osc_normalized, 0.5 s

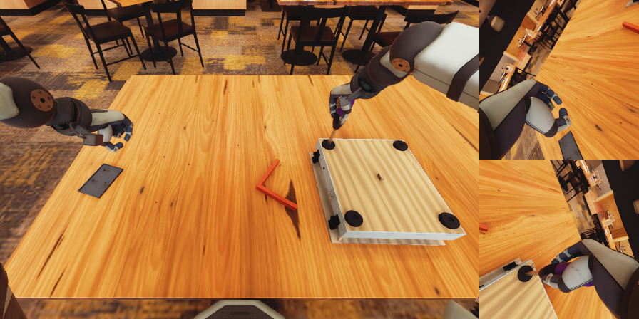R 597 -271 186, -4 -16 -99, 96 25 -8, 23, tips 15 16 104, 16 50 105, 4 52 105, -11 43 101. L 470 269 204, 0 0 -100, -97 26 0, 4, tips 14 -28 90, 15 -51 92, 5 -36 62, -8 -34 56. Base. Head 0 50. Camera 128 1 557, 64 0 -77, 0 -100 0

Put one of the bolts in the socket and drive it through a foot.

[0.000, -0.003, -0.002, 0.000, 0.000, 0.000, 0.81, 0.000, 0.000, 0.000, 0.000, 0.000, 0.000, 0.000, 0.000, 0.000, 0.000, 0.000, 0.000, 0.000, 0.000, 0.000, 0.000, 0.000, 0.000, 0.91, 0.000, 0.000, 0.000, 0.000, 0.000, 0.000, 0.000, 0.000, 0.000, 0.000, 0.000, 0.000, 0.000, 0.000, 0.000, 0.000, 0.000]
